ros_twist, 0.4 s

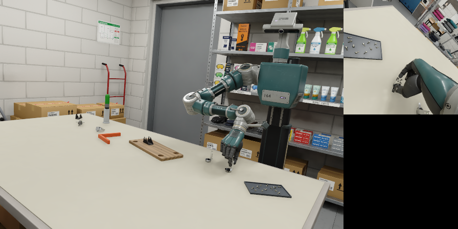R 455 -19 46, 0 0 -100, 100 -2 0, 11, tips 15 28 125, 16 66 125, 7 44 74, -10 40 66, -21 39 59. Base. Camera 1481 394 420, -79 -58 -18, -60 79 9

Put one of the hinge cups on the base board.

twist: {linear: {x: 0.001, y: -0.003, z: -0.002}, angular: {x: 0.00, y: 0.00, z: 0.00}}
gripper: {position: 0.008}
thumb: {thumb_x: 0.000, thumb_y: 0.014, thumb_z: 0.001}
index: {index_x: 0.001, index_y: -0.008, index_z: -0.001}
middle: {middle_x: 0.000, middle_y: 0.000, middle_z: 0.000}
ring: {ring_x: 0.000, ring_y: 0.000, ring_z: 0.000}
little: {little_x: 0.000, little_y: 0.000, little_z: 0.000}
cmd_vel: {linear: {x: 0.000, y: 0.000}, angular: {z: 0.000}}
